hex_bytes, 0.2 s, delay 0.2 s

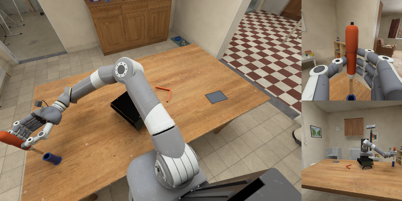R -528 511 186, -33 -5 -94, -94 3 33, 22, tips 0 -24 176, 30 21 178, 0 21 178, -30 22 178. Base. Camera 776, 0 79 62, 100 0 0

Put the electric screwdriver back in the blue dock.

7FA7F77FF800800800F3C800800800800800800800800800800800800800800800
